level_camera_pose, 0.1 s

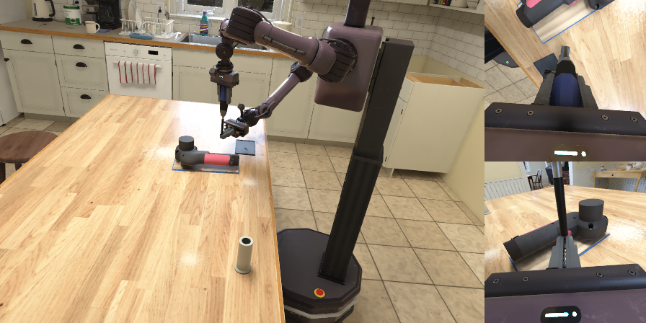R -28 632 1367, -59 14 -80, -80 0 59, 2. L -32 462 1360, 6 99 9, -84 0 54, 32. Base. Camera 725, 4 48 87, 100 -9 0
R493658592441514420420500559002 L492615590506599509416500554032 B500500500

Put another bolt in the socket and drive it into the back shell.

R493658592441514420420500560000 L492615590503599511404500528000
